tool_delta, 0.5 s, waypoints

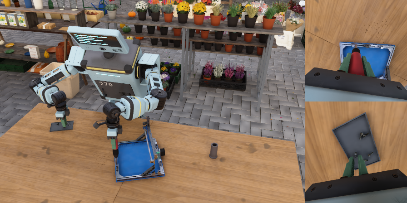R -599 1158 1596, 0 100 1, 4 -1 100, 13. L -217 1019 1215, -1 100 -5, 2 5 100, 31. Base. Camera 1190, -1 53 85, 100 2 0

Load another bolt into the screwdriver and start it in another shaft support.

R499497504500500521499 L500500505499500500469
